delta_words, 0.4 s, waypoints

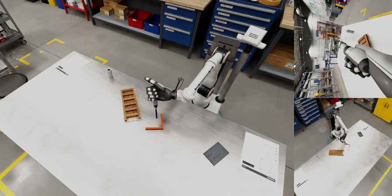R -27 809 698, -89 -24 -38, -45 47 76, 0, tips 92 136 113, 31 53 87, 8 50 79, -17 52 69, -40 56 89. Base. Camera 1847, 0 78 63, 100 0 0

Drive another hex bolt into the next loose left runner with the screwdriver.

R left 126 up 23 away 68 tipaway 11 cw 7 tipleft 4t499501500i500504496m500504500r500501498l501501499 B500500500
